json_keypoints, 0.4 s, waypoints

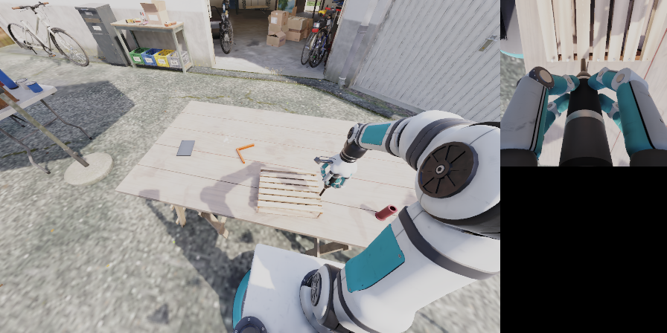R 490 -49 977, 1 2 -100, 68 -73 -1, 29, tips 0 -22 145, 22 -7 145, 13 18 145, -13 18 144, -21 -7 145. Base. Head 13 51. Camera 15 203 1578, 61 14 -78, 22 -97 0
{"arm": {"points": [489.6, -51.5, 1096.7, 473.7, -31.0, 977.1, 506.9, -66.5, 976.4], "thumb": [0.0, -22.4, 145.2], "index": [21.8, -7.3, 145.1], "middle": [13.4, 18.5, 144.6], "ring": [-12.8, 17.5, 144.2], "little": [-20.6, -6.6, 144.9]}, "base": [0.0, 0.0, 0.000], "head": [0.224, 0.893]}

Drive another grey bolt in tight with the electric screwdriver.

{"arm": {"points": [489.1, -51.3, 1093.7, 478.4, -36.1, 974.0, 501.6, -61.0, 973.6], "thumb": [2.0, 3.6, 128.2], "index": [-15.2, 9.7, 113.1], "middle": [-9.5, -15.6, 111.7], "ring": [11.4, -11.9, 114.3], "little": [11.5, 3.5, 120.8]}}
